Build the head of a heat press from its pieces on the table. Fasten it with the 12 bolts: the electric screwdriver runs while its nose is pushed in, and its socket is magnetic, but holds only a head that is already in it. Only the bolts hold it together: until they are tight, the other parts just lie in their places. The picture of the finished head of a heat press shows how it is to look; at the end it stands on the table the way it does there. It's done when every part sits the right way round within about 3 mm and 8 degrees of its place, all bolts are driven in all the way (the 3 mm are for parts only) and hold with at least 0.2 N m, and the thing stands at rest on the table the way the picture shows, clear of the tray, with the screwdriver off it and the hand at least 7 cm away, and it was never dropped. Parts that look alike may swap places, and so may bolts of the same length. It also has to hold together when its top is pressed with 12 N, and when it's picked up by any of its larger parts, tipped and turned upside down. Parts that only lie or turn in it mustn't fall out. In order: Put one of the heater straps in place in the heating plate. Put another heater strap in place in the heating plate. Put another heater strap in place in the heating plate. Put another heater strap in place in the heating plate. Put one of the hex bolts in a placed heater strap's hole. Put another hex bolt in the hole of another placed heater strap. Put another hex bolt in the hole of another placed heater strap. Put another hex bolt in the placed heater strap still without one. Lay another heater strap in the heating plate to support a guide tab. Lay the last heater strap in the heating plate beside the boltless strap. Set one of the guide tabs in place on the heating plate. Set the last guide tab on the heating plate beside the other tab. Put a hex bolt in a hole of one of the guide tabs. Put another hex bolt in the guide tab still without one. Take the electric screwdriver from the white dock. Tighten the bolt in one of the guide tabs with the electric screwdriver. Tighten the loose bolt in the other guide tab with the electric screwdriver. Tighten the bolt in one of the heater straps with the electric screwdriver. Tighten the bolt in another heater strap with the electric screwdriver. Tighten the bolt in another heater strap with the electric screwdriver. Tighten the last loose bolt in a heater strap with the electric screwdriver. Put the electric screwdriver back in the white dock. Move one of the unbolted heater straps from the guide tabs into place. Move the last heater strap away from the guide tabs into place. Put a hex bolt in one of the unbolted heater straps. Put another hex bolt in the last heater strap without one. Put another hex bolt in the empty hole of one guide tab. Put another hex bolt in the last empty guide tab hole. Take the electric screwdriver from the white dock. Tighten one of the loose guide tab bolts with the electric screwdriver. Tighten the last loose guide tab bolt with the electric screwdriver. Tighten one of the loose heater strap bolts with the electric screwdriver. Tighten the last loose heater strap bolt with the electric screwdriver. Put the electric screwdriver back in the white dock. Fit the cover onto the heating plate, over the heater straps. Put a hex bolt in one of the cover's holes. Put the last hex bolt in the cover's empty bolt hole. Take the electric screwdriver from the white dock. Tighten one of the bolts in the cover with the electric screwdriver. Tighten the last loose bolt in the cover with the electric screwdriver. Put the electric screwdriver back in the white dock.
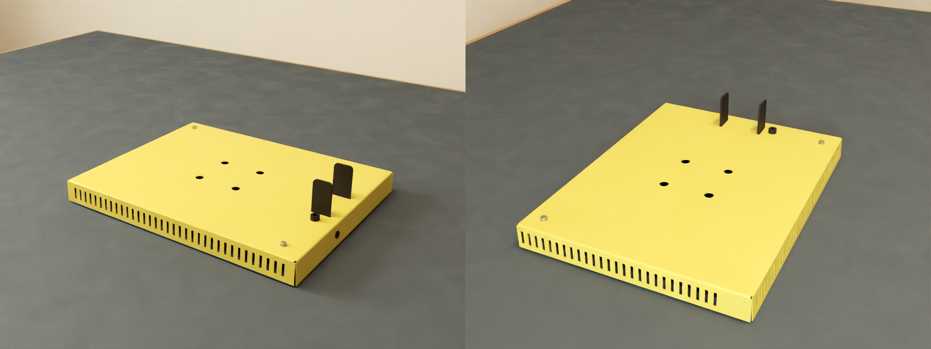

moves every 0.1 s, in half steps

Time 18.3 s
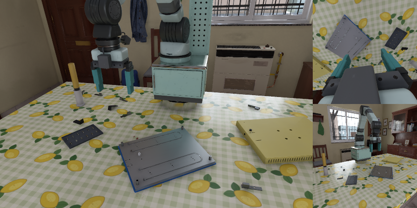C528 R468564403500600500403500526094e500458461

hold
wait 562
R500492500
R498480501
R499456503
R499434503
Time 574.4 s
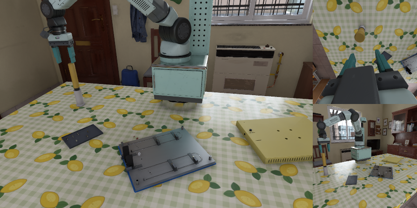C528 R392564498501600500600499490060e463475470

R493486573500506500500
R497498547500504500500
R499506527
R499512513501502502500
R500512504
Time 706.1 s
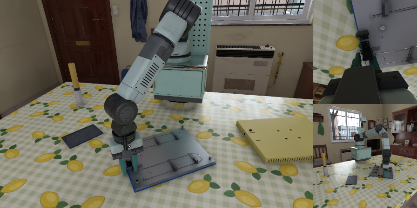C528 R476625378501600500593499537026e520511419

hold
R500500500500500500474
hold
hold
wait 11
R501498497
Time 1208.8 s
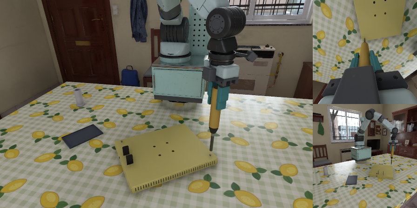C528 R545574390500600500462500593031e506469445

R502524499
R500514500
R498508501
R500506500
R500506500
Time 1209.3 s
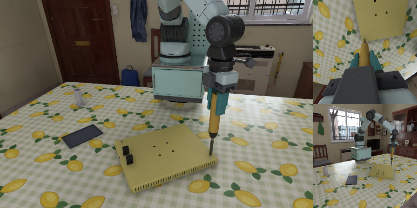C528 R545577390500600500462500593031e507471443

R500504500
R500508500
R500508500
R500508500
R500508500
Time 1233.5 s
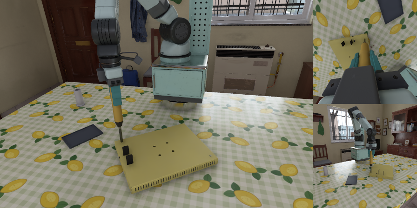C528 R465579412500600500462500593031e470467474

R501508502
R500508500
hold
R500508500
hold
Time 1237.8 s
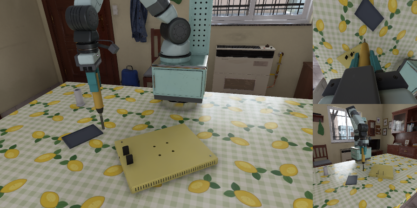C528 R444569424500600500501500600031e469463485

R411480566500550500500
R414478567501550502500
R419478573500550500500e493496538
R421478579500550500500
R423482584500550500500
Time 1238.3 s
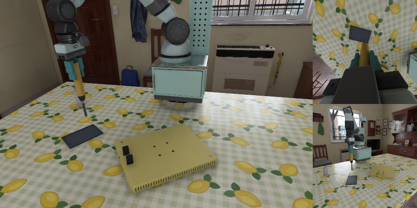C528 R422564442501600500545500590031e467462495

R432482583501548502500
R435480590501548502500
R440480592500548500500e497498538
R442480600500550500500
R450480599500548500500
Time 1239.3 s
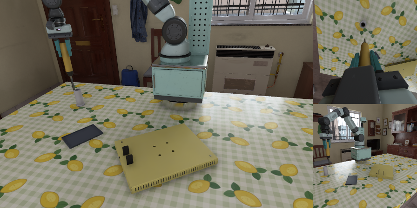C528 R395555493500600500597500522031e466462513

R479496586500536500500
R488512567502528499500
R491528543502518499500
R496540521500508500500
R498548510
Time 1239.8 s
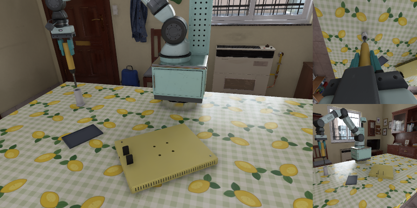C528 R391560508500600500600500501031e464464517

R501552502e480520509
R499554498
R500554500
R499552498
R500548500
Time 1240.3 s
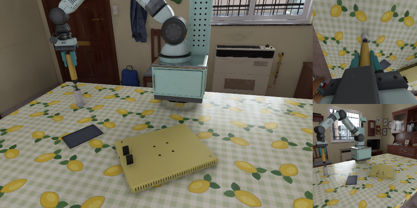C528 R391574508500600500600500501031e458470518

R500542500
R500536500
R500524500
R502518499
R500512500
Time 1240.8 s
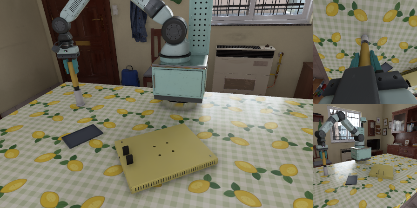C528 R391583508500600500600500501031e455473518

R500508500
R500506500
R500504500
R500502500
hold
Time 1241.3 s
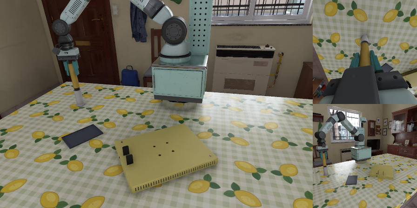C528 R391585508500600500600500501031e454474518

hold
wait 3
R498500501500500500521
R498502501
R500502500
hold
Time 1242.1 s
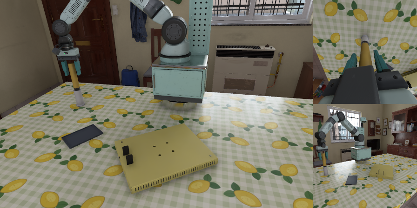C528 R391585508501600500600499501052e454475518

hold
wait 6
R500496500
R500486500
R500470500
R500450500e522476506
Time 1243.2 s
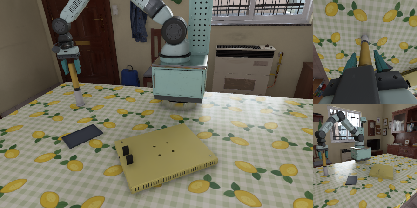C528 R391582508501600500600499501052e455473517

R500434500
R500428500
R502436499
R503454501
R501472502
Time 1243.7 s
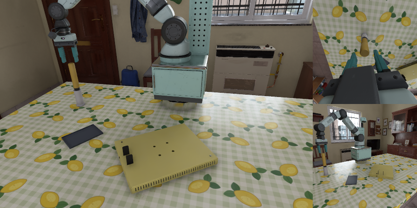C528 R391567508500600500600500501052e461466517

R498486501
hold
hold
R500502500
hold
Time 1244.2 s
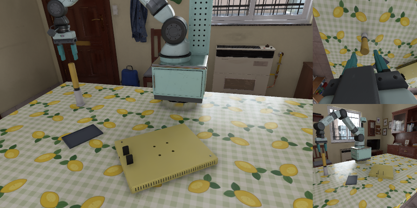C528 R391565508500600500600500501052e462466517

hold
hold
hold
hold
hold
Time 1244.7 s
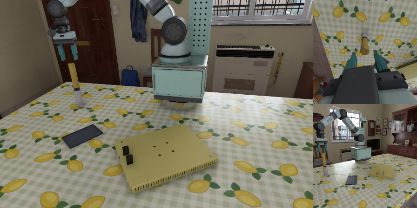C528 R391565508500600500600500501052e462466517

done
